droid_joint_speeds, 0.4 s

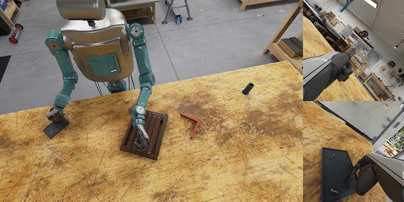R joints 8 9 -3 118 -33 -108 86, 402 -376 0, 15 -6 -99, -4 -100 5, 0, tips 18 39 106, 20 52 108, 6 44 66. L joints 45 8 -23 73 -42 -20 149, 756 147 235, 77 -63 5, -63 -77 -5, 0, tips 65 -95 80, 22 -33 67, 5 -29 64. Torso joints 254. Base. Camera 965 223 961, -54 6 -84, 14 99 -3

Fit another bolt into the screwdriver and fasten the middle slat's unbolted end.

[0.04, 0.01, 0.00, 0.08, -0.01, -0.09, -0.07, 1.00, 0.000, -0.003, 0.000, 0.000, 0.000, 0.000, 0.000, 0.000, 0.003, 0.00, 0.00, 0.00, 0.00, 0.00, 0.00, 0.00, 1.00, 0.000, 0.000, 0.000, 0.000, 0.000, 0.000, 0.000, 0.000, 0.000, 0.000, 0.000, 0.000, 0.000]
